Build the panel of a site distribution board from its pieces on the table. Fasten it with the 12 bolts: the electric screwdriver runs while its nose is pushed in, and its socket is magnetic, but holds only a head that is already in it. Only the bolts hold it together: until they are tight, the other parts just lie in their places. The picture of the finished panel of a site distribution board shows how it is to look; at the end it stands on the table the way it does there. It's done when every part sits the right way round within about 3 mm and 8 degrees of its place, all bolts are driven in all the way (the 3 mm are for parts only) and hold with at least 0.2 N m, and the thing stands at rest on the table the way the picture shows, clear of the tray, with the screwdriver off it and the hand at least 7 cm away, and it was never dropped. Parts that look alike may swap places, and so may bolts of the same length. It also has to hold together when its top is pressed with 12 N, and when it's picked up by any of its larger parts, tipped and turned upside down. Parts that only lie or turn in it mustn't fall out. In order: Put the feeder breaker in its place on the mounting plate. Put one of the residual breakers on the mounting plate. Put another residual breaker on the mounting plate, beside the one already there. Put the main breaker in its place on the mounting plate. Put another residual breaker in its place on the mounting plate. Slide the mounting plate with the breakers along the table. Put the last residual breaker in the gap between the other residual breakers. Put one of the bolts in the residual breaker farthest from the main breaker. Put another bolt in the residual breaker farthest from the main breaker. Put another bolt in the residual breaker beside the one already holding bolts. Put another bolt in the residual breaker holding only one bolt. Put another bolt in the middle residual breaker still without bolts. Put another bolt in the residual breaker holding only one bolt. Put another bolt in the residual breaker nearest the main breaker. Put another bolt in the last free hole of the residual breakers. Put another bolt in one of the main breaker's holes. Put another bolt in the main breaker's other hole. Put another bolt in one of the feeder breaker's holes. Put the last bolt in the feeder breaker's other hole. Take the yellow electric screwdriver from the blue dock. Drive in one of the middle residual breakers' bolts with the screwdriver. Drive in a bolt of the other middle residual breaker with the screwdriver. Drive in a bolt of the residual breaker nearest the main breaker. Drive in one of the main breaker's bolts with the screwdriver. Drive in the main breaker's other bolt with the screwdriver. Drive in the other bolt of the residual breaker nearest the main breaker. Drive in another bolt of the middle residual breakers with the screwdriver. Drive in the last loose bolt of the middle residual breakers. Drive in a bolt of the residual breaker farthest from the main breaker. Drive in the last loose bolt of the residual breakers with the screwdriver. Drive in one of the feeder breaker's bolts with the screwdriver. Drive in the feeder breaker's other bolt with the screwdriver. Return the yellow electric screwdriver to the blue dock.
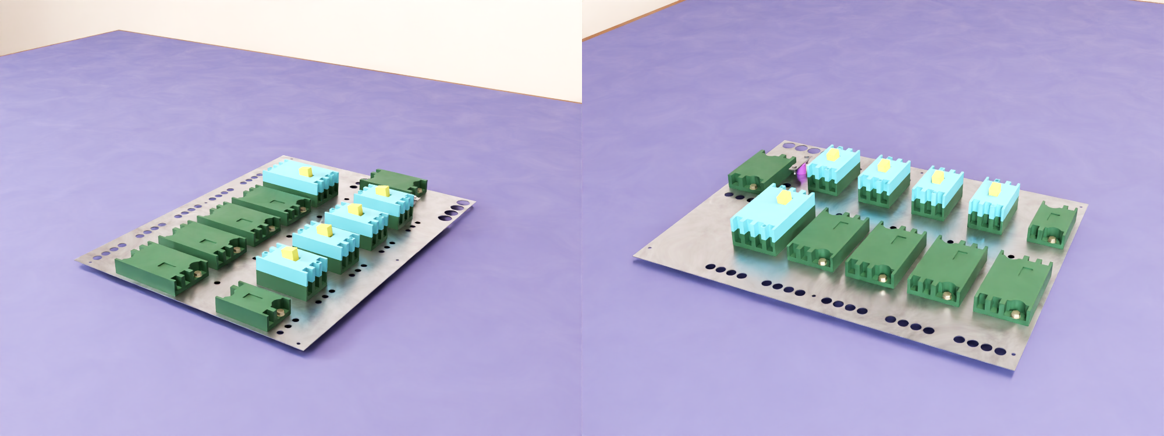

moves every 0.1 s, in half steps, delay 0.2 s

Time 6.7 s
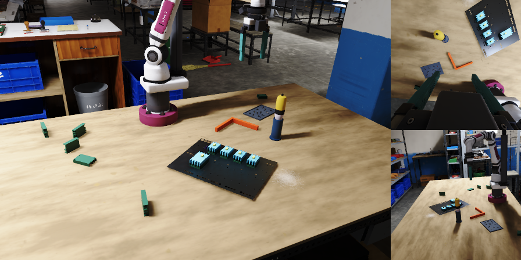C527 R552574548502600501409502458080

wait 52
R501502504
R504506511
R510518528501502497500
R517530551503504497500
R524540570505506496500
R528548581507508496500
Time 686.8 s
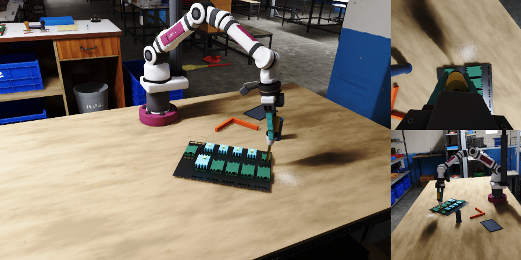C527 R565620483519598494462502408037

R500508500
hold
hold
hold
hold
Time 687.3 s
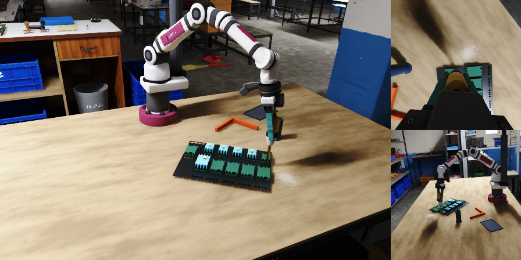C527 R565620483519598494462502408037

hold
R500508500
hold
hold
hold
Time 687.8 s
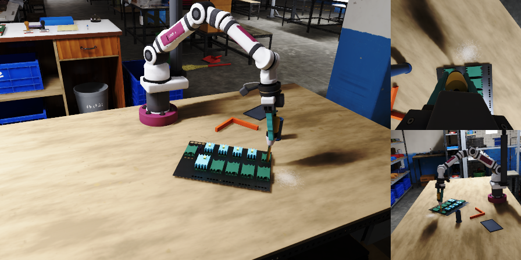C527 R565621483519598494462502408037

hold
R500508500
hold
hold
hold
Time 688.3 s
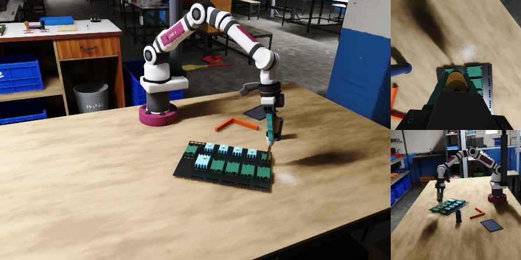C527 R565621483519598494462502408037

hold
R500508500
hold
hold
hold
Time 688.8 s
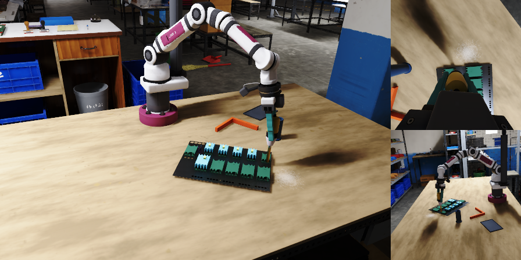C527 R565621483519598494462502408037

hold
R500508500
hold
hold
hold
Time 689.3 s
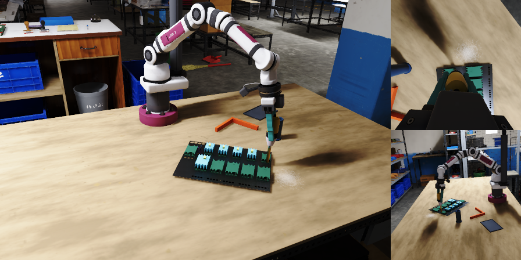C527 R565621483519598494462502408037

hold
hold
hold
hold
hold
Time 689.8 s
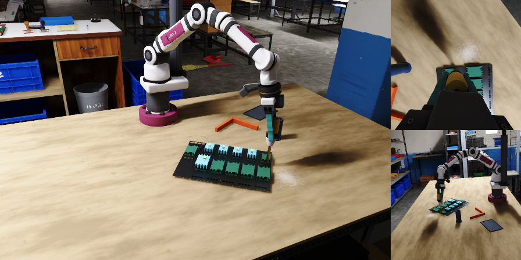C527 R565621483519598494462502408037

hold
hold
R500472500500490500500
R500428500500474500500
R500430506500478500500
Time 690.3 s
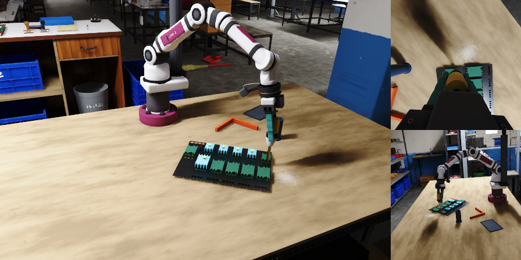C527 R565621483519598494463502407037

R501470515500494500500
R501496527500508500500
R499506540502514499500
R500510542502514499500
R500514536500512500500
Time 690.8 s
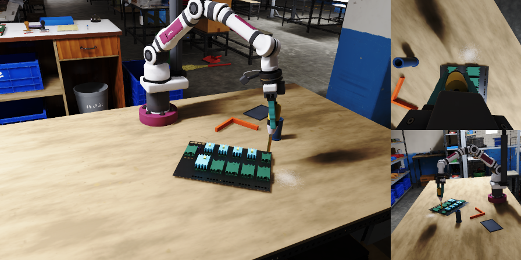C527 R565611488520598495469501405037

R499510523500508500500
R499506511
hold
hold
hold
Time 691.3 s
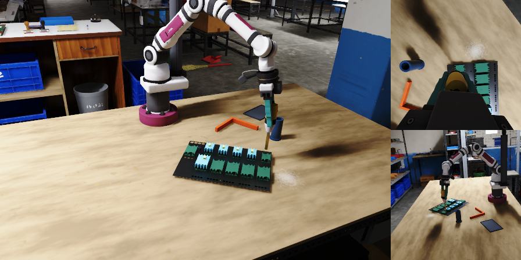C527 R565614494520598494462502407037

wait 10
R500502500
R501506502
R499508503
R498508501
R500510500
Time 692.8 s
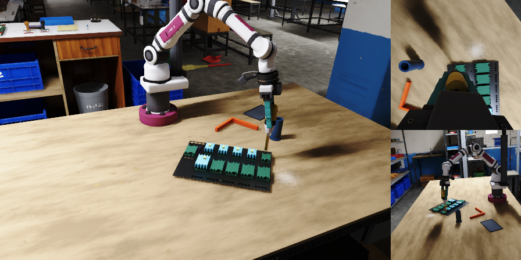C527 R565616495520598494462502407037

R500510500
R498510501
R498510501
R500508500
R500506500
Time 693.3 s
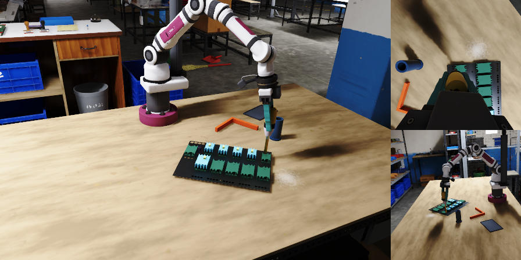C527 R565619495520598494462502407037

R500508500
R500508500
hold
R501508502
hold
